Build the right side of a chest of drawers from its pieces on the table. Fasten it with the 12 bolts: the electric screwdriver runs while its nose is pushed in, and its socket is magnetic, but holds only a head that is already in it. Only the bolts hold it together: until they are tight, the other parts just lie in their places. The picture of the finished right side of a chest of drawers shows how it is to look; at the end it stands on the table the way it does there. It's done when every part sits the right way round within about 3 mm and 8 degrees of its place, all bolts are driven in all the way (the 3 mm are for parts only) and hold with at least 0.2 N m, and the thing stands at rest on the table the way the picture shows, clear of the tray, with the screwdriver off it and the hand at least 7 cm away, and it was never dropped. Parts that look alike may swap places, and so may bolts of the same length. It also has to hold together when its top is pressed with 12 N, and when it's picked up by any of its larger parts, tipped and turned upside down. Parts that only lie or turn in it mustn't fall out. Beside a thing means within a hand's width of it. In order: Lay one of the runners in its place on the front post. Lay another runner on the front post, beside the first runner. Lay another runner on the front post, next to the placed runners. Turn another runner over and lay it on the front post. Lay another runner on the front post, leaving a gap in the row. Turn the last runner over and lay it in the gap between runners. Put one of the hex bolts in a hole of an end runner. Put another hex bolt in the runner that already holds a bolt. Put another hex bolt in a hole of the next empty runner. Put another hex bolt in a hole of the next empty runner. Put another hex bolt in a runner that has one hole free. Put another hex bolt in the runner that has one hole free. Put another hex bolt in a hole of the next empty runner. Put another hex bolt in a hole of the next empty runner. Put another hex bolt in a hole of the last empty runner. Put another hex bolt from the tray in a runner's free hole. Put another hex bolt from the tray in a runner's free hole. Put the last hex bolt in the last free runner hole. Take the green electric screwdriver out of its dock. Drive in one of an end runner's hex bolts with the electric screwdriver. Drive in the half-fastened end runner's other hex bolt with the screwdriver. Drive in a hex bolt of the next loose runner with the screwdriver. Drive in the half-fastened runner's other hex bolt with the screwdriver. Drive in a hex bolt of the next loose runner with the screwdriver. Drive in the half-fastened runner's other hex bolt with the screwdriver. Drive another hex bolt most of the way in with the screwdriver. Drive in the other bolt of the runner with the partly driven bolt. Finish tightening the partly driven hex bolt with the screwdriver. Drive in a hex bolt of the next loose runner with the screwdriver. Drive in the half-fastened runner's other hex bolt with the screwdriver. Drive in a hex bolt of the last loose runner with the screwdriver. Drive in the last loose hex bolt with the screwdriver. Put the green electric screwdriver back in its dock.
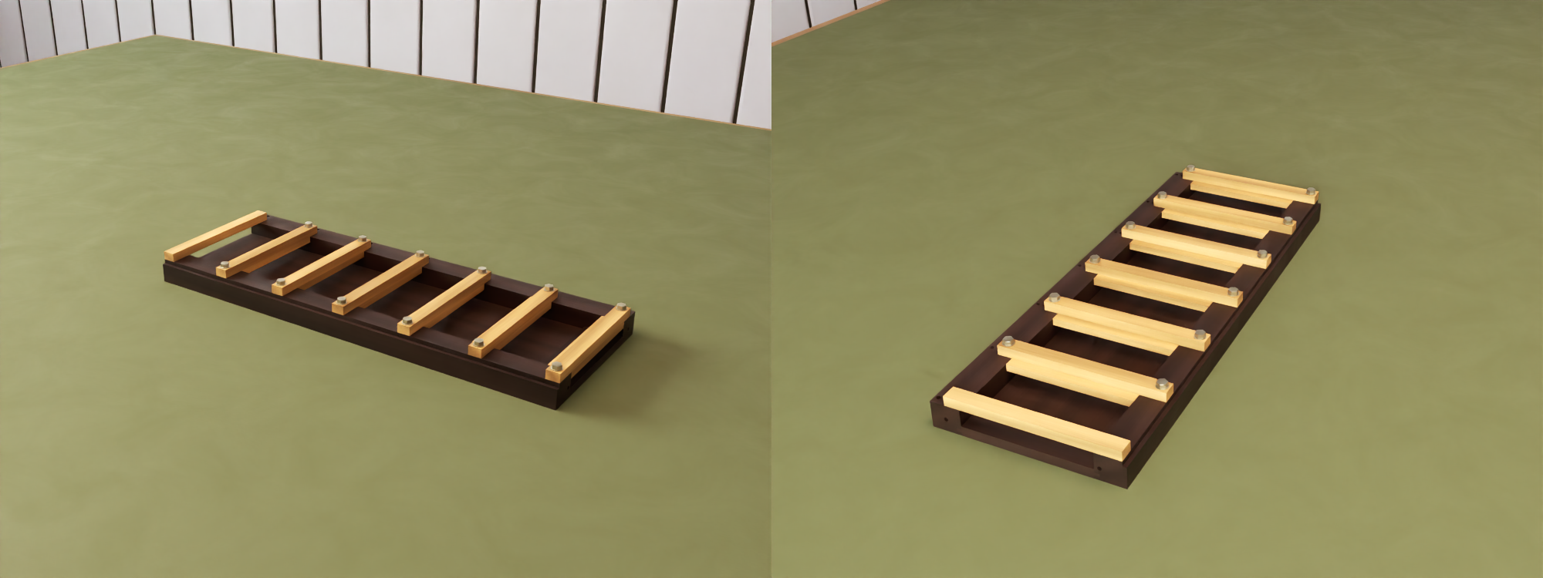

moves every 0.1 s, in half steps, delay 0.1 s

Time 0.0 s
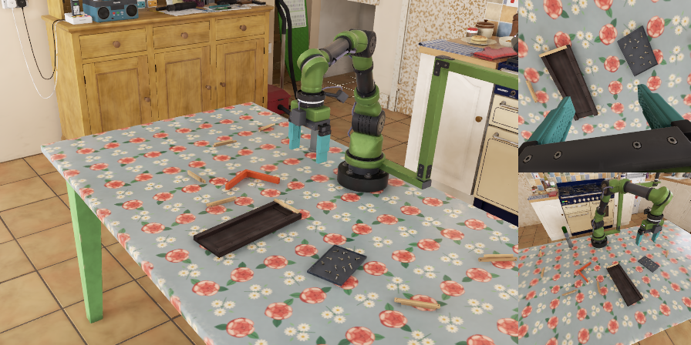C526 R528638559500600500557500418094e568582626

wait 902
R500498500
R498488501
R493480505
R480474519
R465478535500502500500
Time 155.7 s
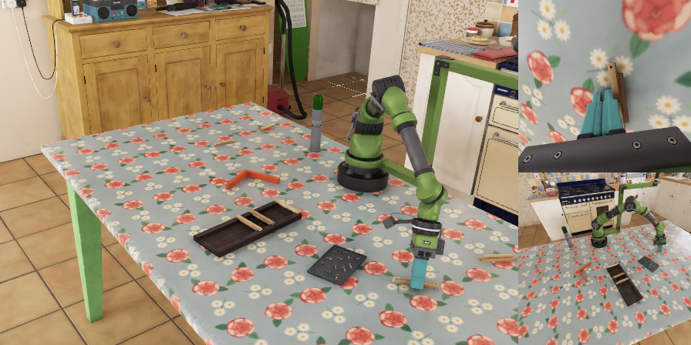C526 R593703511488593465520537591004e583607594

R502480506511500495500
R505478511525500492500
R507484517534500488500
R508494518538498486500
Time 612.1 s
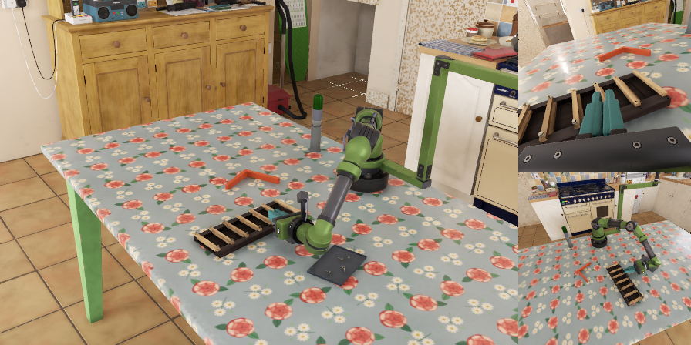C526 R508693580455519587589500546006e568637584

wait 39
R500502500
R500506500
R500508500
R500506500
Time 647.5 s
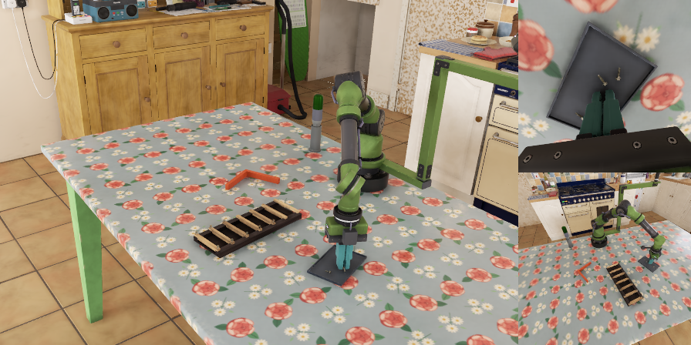C526 R552704533500600497600500510006e559606601

R499482503503500501500
R491468515510498504500
R482458529519494509500
R470454547530490513500
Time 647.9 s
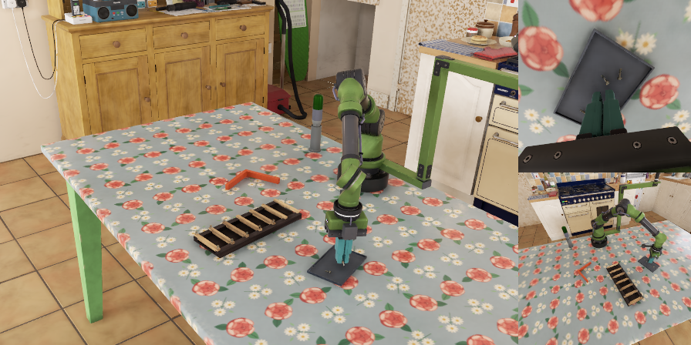C526 R550699535498600502599502511006e560604602

R461456562540488518500
R456462571547488519500
R453468574550488520500
R455476573552488519500
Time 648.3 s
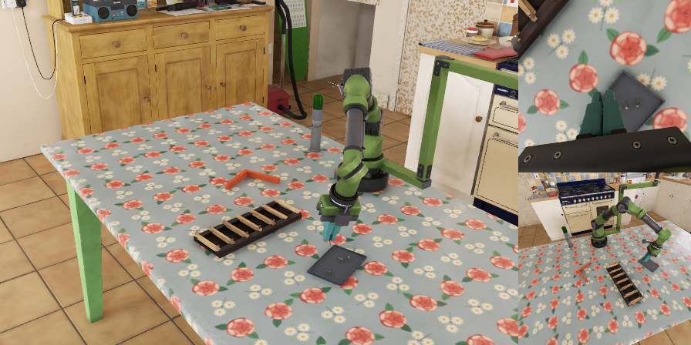C526 R542690549484594530597510521006e564603601

R457480573554488518500
R458486575555488516500
R458488575555490516500
R458492575554490514500
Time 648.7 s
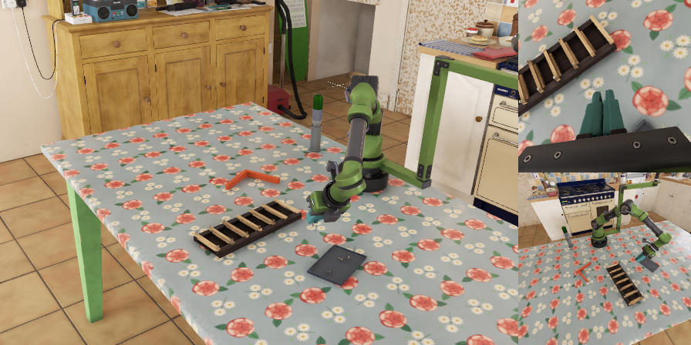C526 R532686564469573560593511534006e568607597

R458494575554492514500
R460502574553492512500
R462512568553494512500
R465520556543496510500
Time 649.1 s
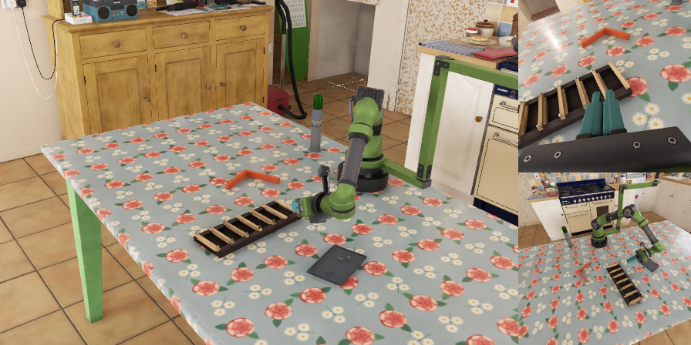C526 R523686580458542581590505543006e570613591

R472524540534498507500
R481524526521498504500e490536487
R491522515510498502500
R497518508
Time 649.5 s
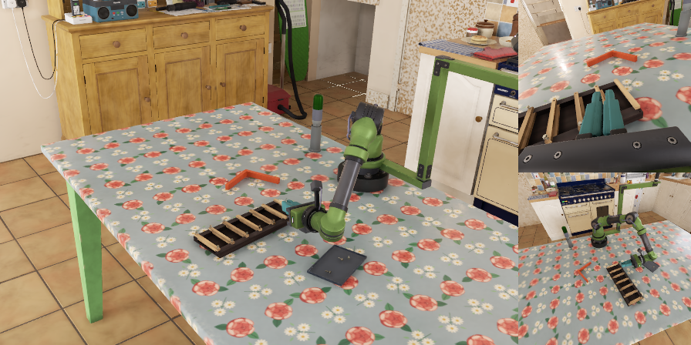C526 R518690588455521587589500546006e570624587

R499514503502500499500
hold
R500502500500500500500
hold
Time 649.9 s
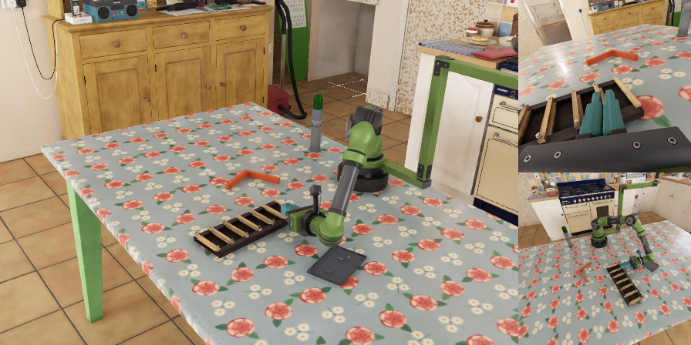C526 R518693589455520587589500546006e569626586

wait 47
R500502500
R498502501
R498504501
R500504500
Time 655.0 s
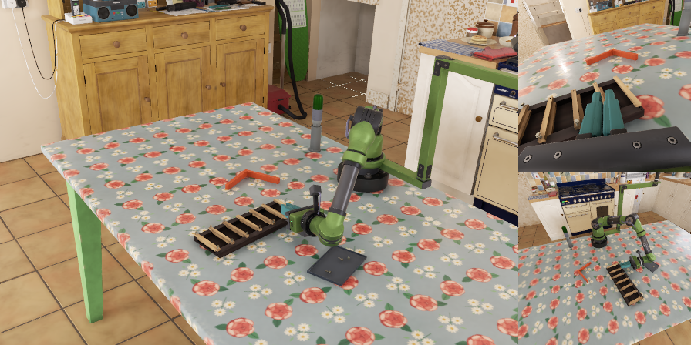C526 R517693589455520587589500546006e569626586

R499504498
hold
R500502500
R501504502
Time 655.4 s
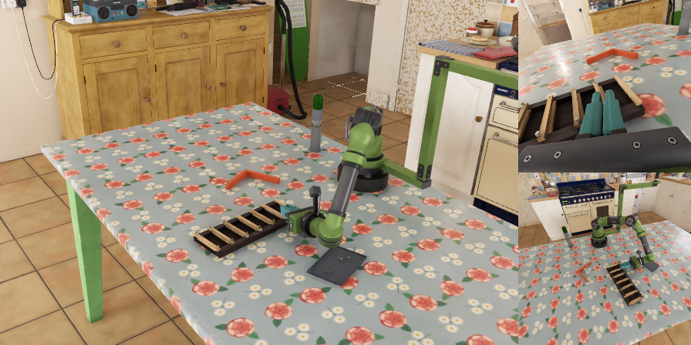C526 R517694588455520587589500546006e569627586

R501504502
hold
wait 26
R500502500
R501504502
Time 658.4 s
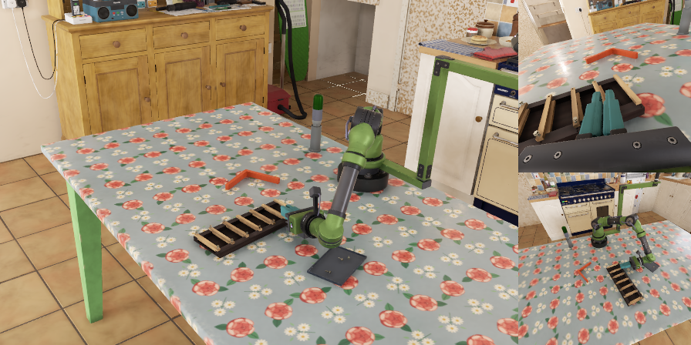C526 R517694589455520587589500546006e569627586

R503506501
R502506499
hold
R500502500
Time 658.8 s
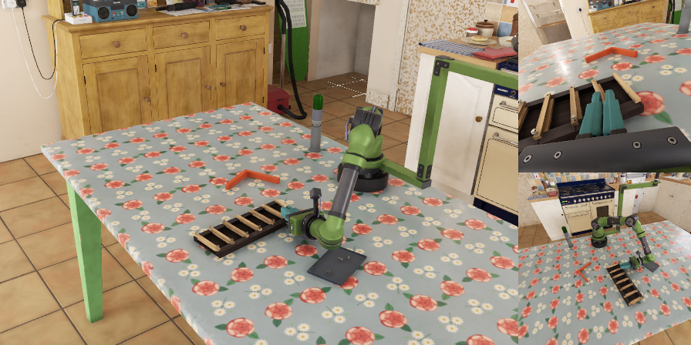C526 R518695589455520587589500546006e569628586

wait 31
R500502500500500500514
hold
R500502500500500500507
hold
hold
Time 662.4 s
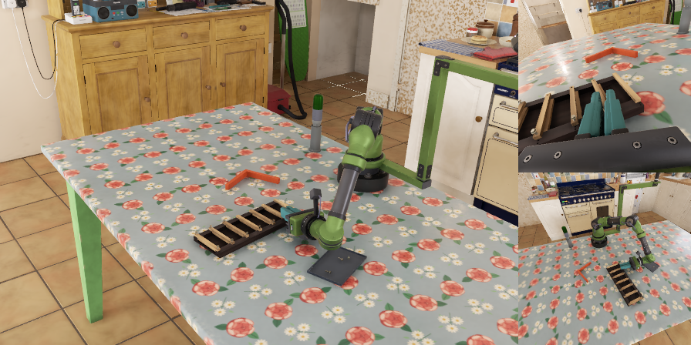C526 R518696589455519587589500546016e569628585

hold
hold
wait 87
R502496499
R503488497496500502500
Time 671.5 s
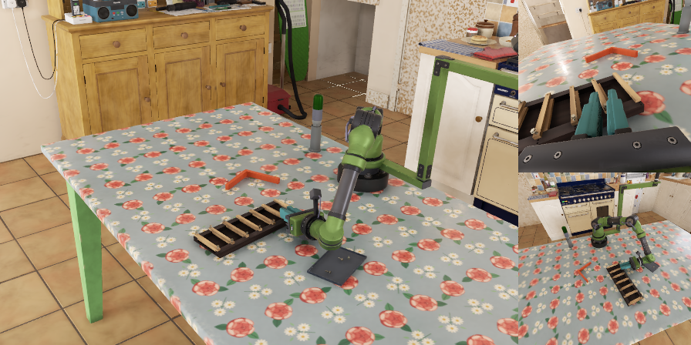C526 R518696589455519587589500546013e569628585

R503482492492502508500
R505478487486506517500
R508476479478508525500
R512478473471510534500
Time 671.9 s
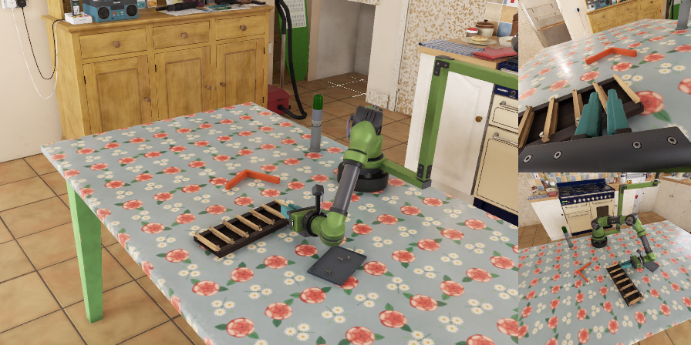C526 R518692587456522587590508544013e570625586

R514482468467512540500
R514486468463516542500
R514490468463518542500
R516492467463518542500
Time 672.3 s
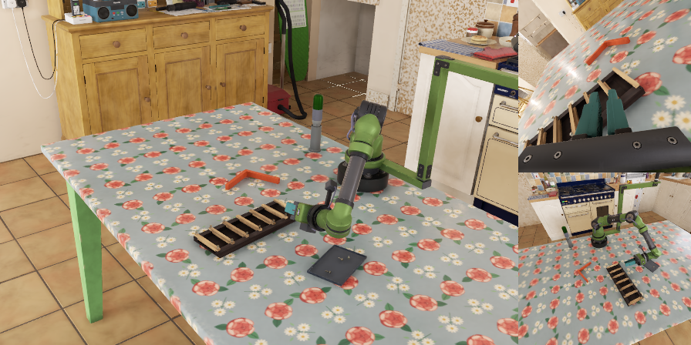C526 R521688581456531585586542529013e572622587

R516494467463518540500
R516494467463520540500
R516496467464522539500e499496503
R515496470464524539500
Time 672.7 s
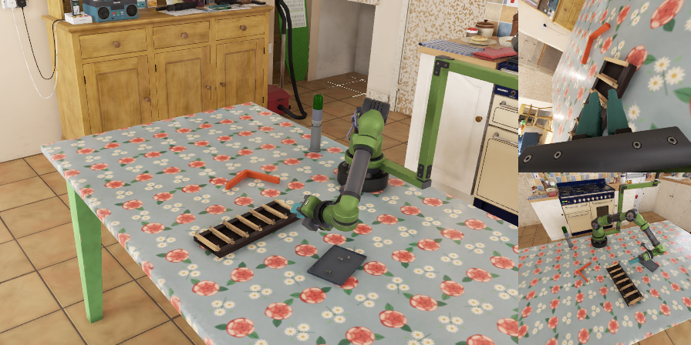C526 R524687574457540581573568506013e574620587

R516496471464526539500
R520496470464526539500
R521498472464528537500
R519498472464530537500
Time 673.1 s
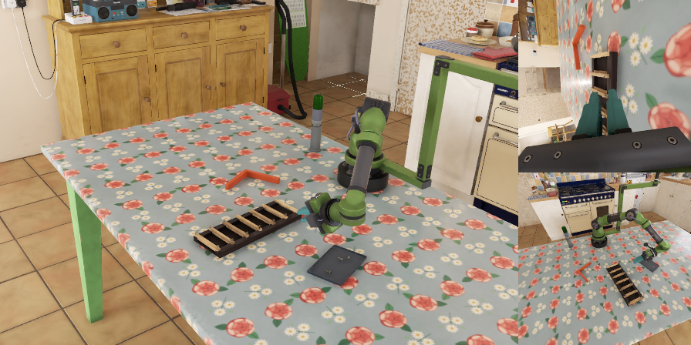C526 R529686567459550576545584470013e575620587

R521500472466530536500
R521502472465530535500
R521502474465532535500
R521502474467534534500
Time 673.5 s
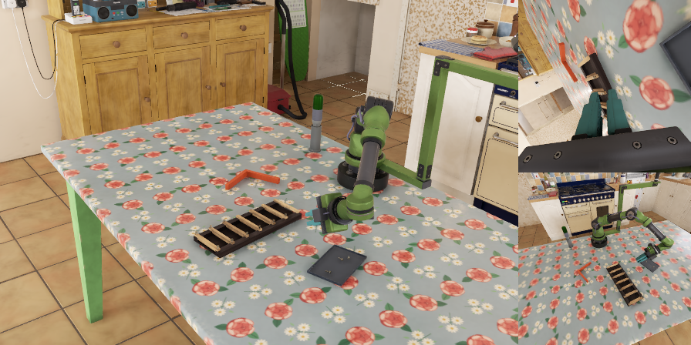C526 R533686561461559571513580441013e576619587

R521506474466536532500
R521508474466536532500
R522508475466538532500
R522510475467538529500
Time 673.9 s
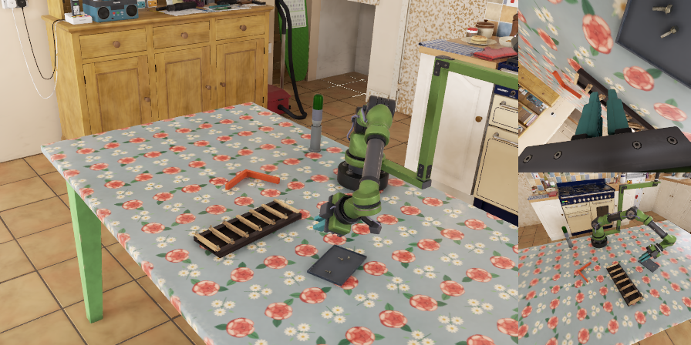C526 R538687555463567565477561424013e578619587

R522510475467538529500
R524514475469540529500
R524518475468542527500
R526524474469542524500
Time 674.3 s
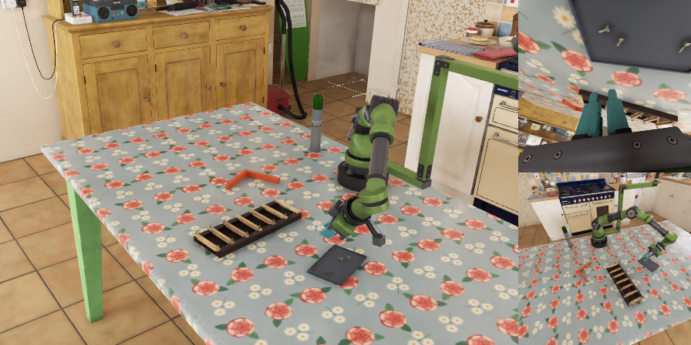C526 R543689550466574558444533424013e580619587

R525526476471540523500
R520526481476534519500
R515524485482526514500
R511522489488516507500
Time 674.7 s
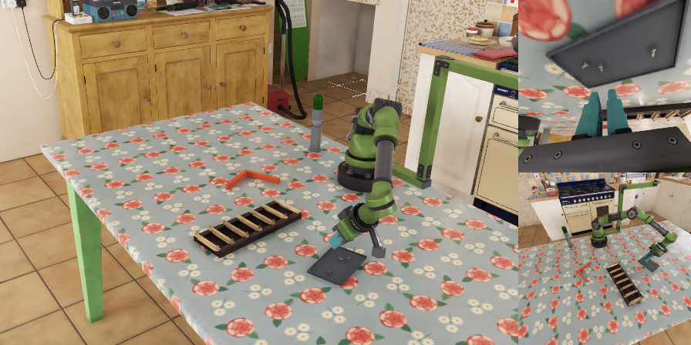C526 R548695545468580551421507440013e581620586

R506520493493508503500
R504514498496504502500
R502510499
hold
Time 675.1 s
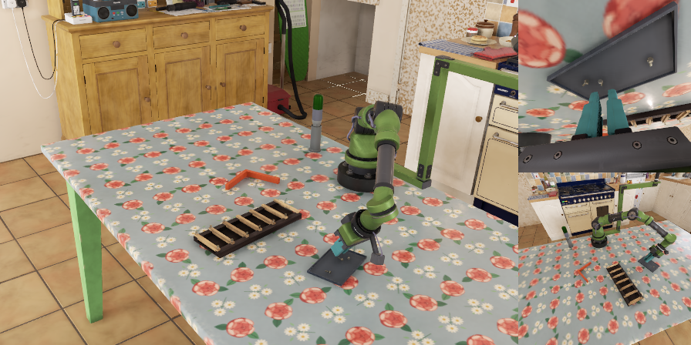C526 R550699543469582549416500446013e582622586

hold
hold
hold
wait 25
R500504500
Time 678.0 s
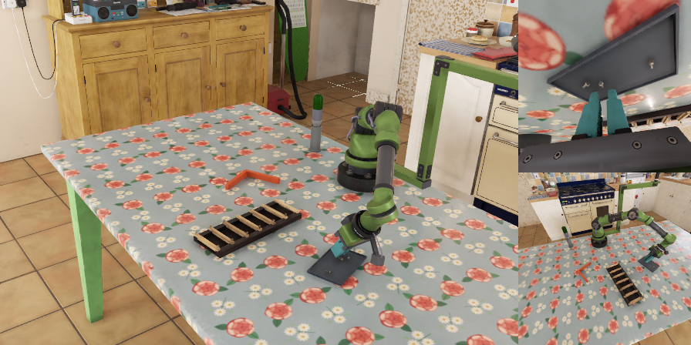C526 R550699543470582548416500446013e582622586

R500510500
R501514502
R499512503
R498508501
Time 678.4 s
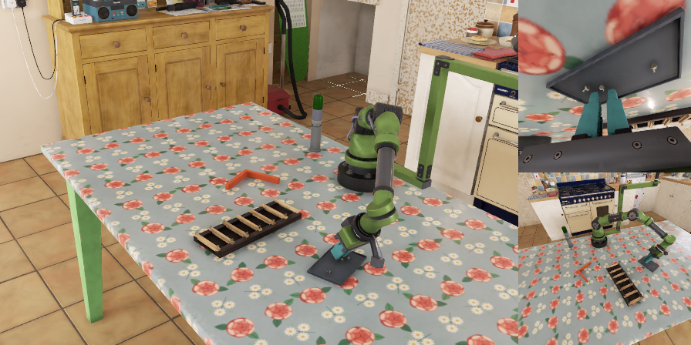C526 R550701543469582548416500446013e582623585

R500504500
hold
R500500500500500500487
hold
hold
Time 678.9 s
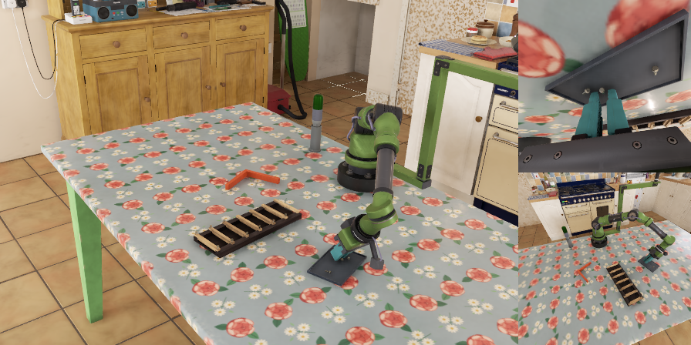C526 R550702543470582548416500446013e582623585

hold
hold
hold
hold
hold
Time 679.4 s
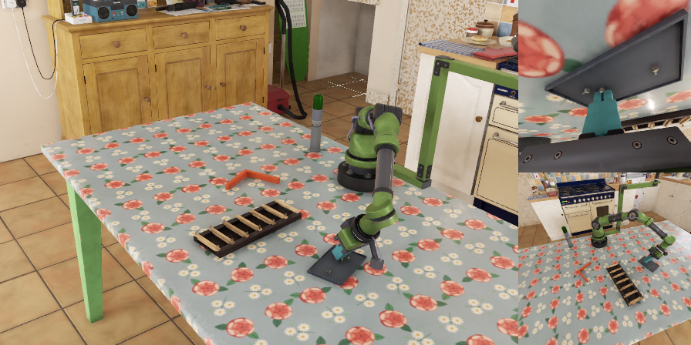C526 R550702543470582548416500446002e582623585

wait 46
R501496502
R499488503
R492484508e491482508
R481484517
R474494522497500499500
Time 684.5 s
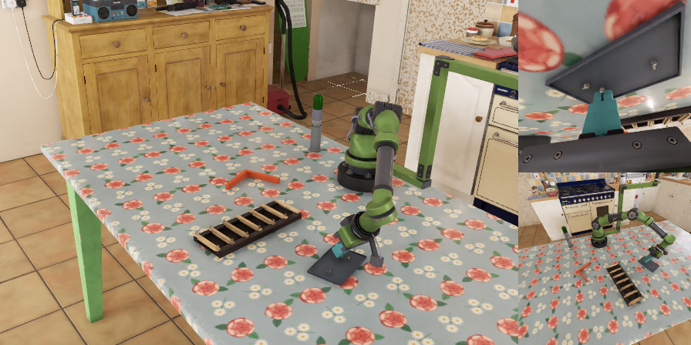C526 R550701544469582548416500446002e581621586

R481508517
R491518508
R494516502
R496510502500500500514
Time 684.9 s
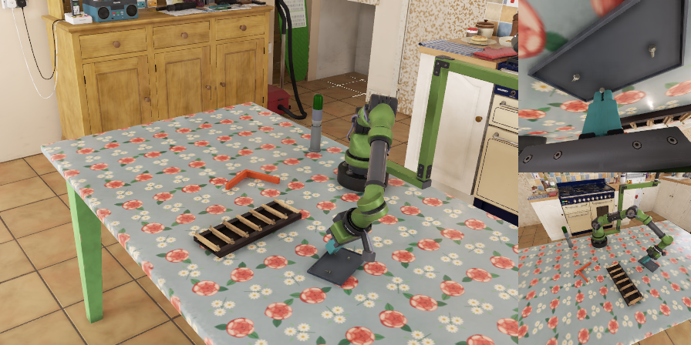C526 R545701548470583547416500446002e579618588

R498504501500500500511
hold
hold
hold
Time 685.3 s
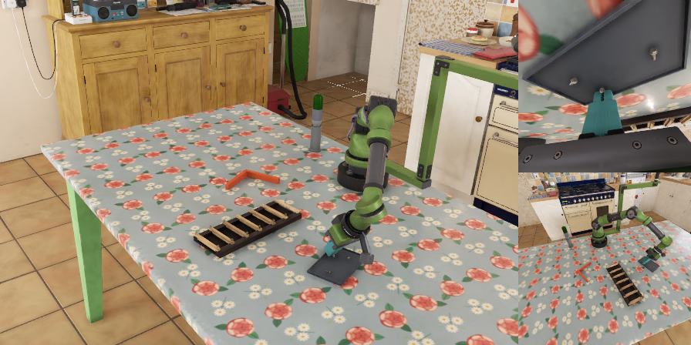C526 R545702548470583547416500446008e578618587

hold
hold
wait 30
R501498497506500504500
R502496495514500507500
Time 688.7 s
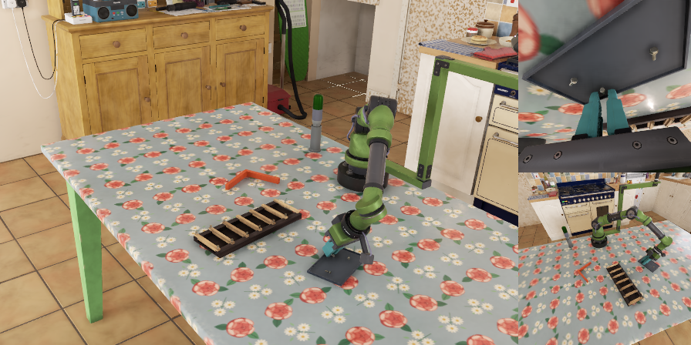C526 R545702548470582548416500446013e578618587

R503496492523502514500
R505496491529502518500
R508500492524502516500
R507502495515502511487
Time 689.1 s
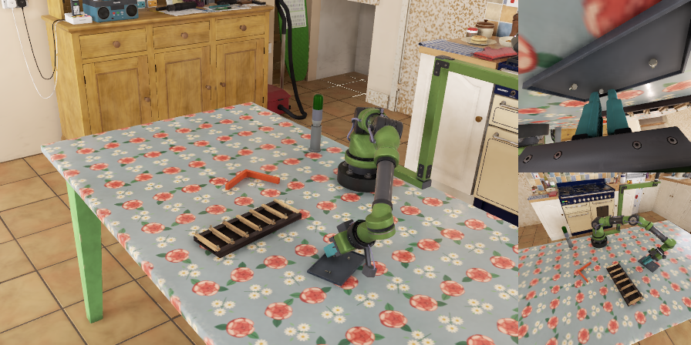C526 R546701546462569562415500447013e582631582

R503502497509500505500
hold
hold
R500502500500500500500
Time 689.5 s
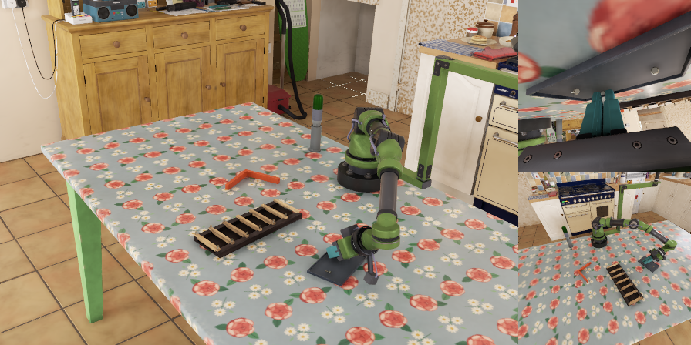C526 R546702546460564565415500448006e583640581

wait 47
R501498502
R499490503
R492476506495500498500
R478462514489500494500
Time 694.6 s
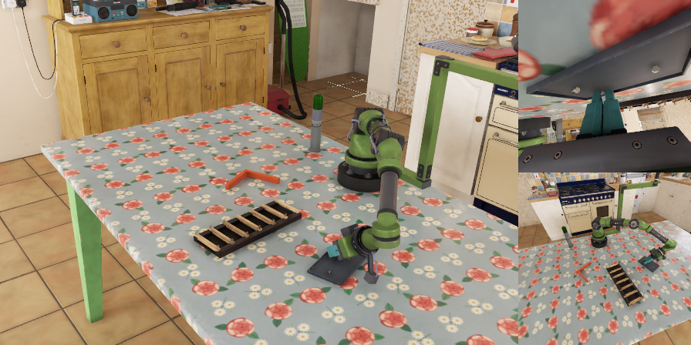C526 R546701546460564565415500448006e584639581

R462452523480502489500
R448454535470502485500
R439462546464502481500
R435470552461502480500
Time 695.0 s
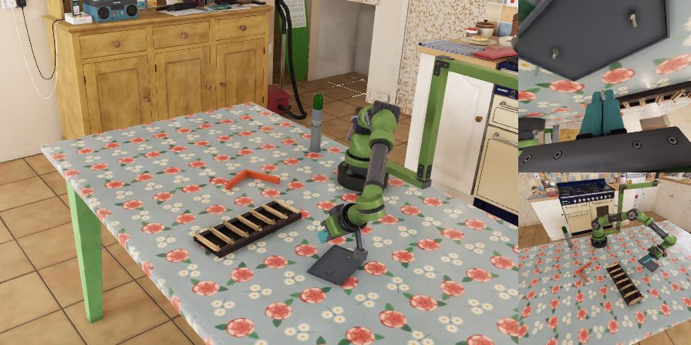C526 R538692551466576555415499448006e579618588

R431478553458502479500
R429482552458500479500
R427486553458500479500
R426488556457502477500
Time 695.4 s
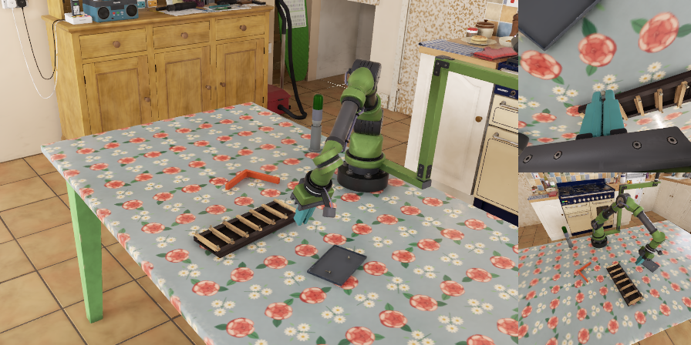C526 R524687562480593530414497450006e567596606

R426492556459502476500
R425498554459502476500
R426502551457502477500
R425506549457502477500
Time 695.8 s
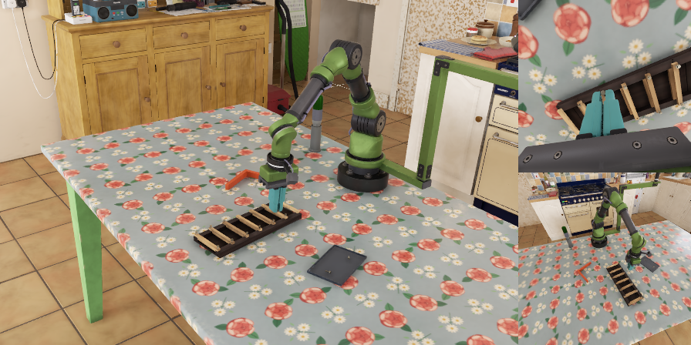C526 R508685573498600500412498452006e556589623

R427514548460502478500e423520570
R430522550460502478500
R437528546463500479500
R450534535469500483500
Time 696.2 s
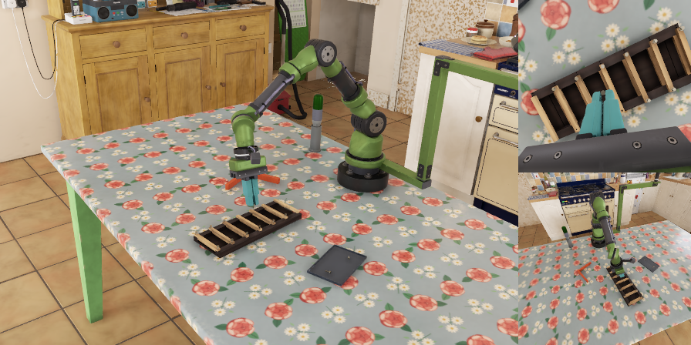C526 R492688584515594470411499454006e539593637

R465536524477500488500
R480530515489502494500
R490522507495502498500
R495516504
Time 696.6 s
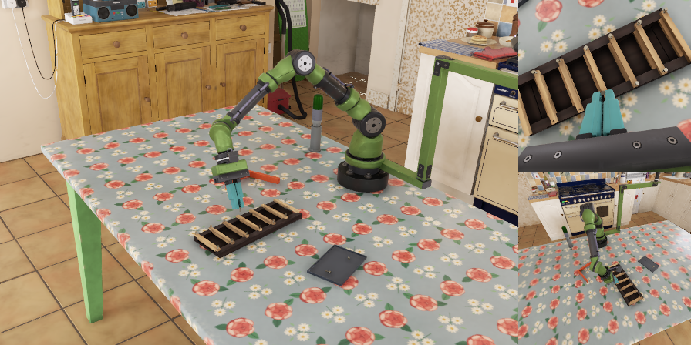C526 R484695589524586454411500454006e528602645

R497510503
hold
hold
hold
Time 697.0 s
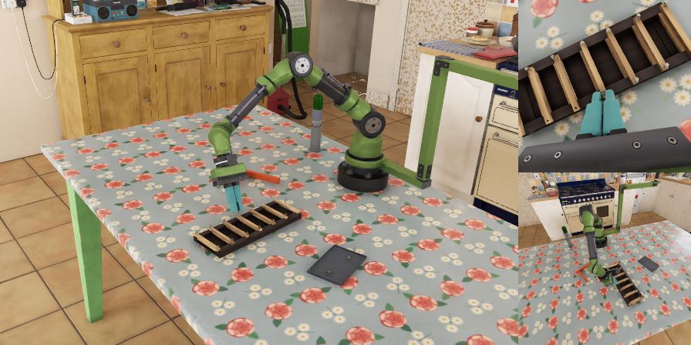C526 R483697590523585453411500455006e527603645

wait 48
R498502501
R498506501
R499506503
R498506501
R498508501
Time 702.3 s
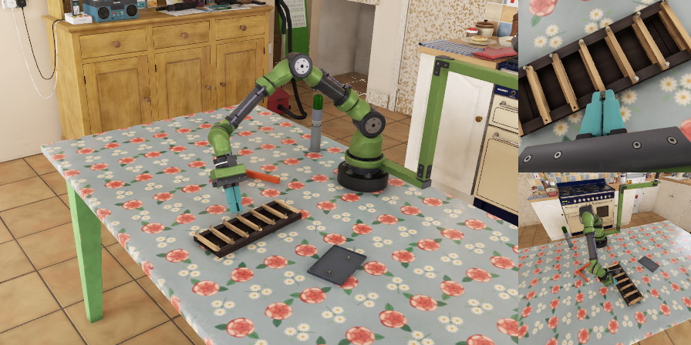C526 R483698590523585453411500455006e526604645

R500510500
hold
hold
R500500500
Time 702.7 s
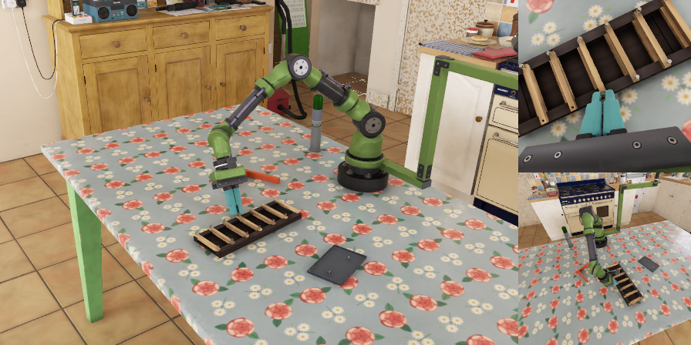C526 R483699590523585453411500455006e526605645

hold
hold
hold
hold
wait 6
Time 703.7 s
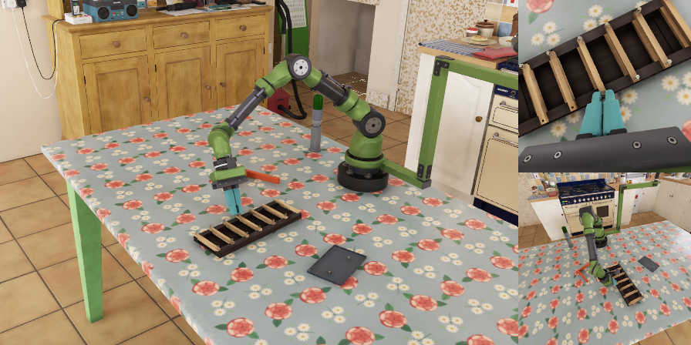C526 R483699590523585453411500455006e526605645

hold
hold
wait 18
R500500500500500500515
hold
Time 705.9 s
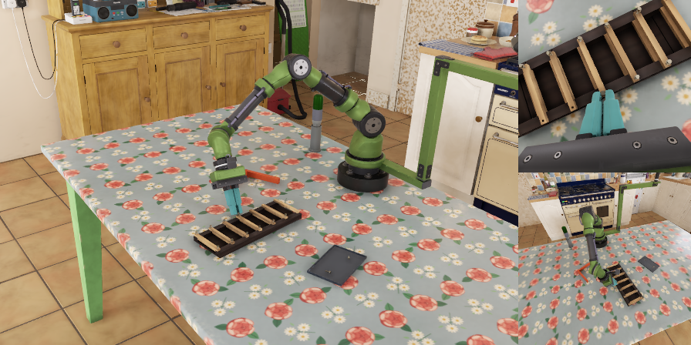C526 R483699590523585453411500455006e526605645

R500500500500500500507
hold
hold
hold
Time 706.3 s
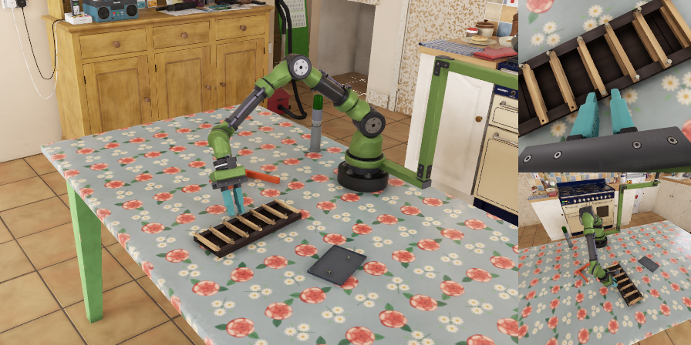C526 R483699590523585453411500455021e526605645

hold
hold
hold
hold
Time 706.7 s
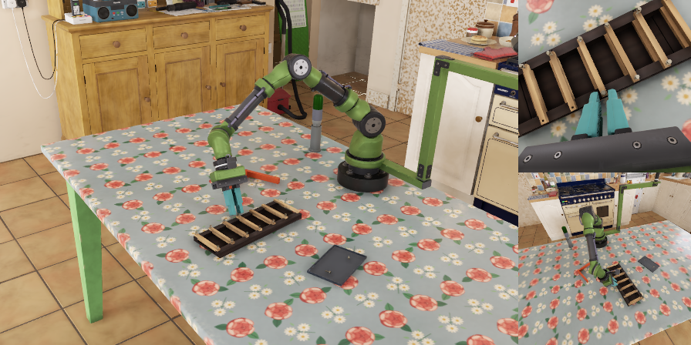C526 R483699590523585453411500455013e526605645

hold
hold
hold
hold
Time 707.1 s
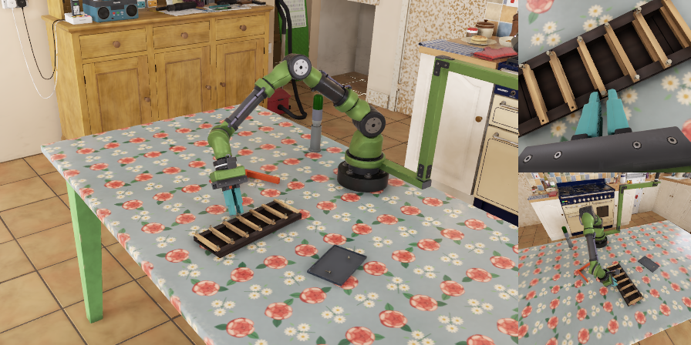C526 R483699590523585453411500455013e526605645

hold
hold
hold
hold
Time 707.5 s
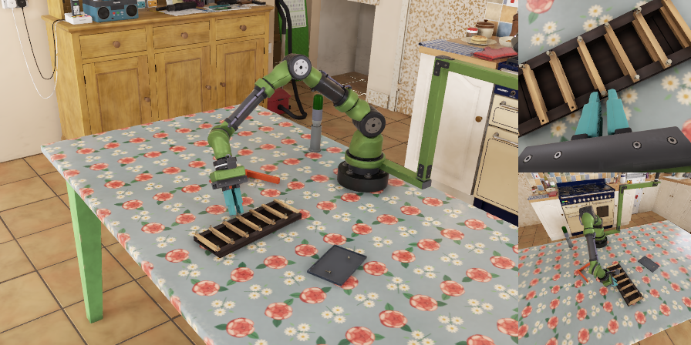C526 R483699590523585453411500455013e526605645

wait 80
R500498500
R501490497
R505480496503498501500
R513466486507496506500
